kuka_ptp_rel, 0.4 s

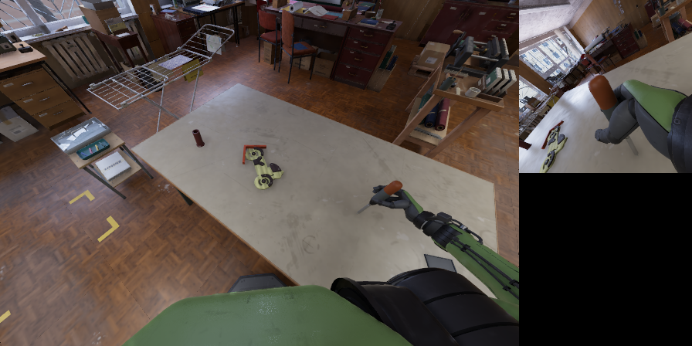R joints -29 63 71 38 138, 408 -485 914, 51 78 -36, 82 -57 -9, 36, tips 15 20 124, 23 72 126, 6 72 125, -10 43 57. Torso joints 757. Base. Head -5 54. Camera 123 -7 1503, 59 -5 -81, -9 -100 0

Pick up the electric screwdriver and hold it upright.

PTP_REL {A1 -1.74, A2 1.92, A3 2.42, A4 -3.19, A5 -1.10}
GRIP(35.7)
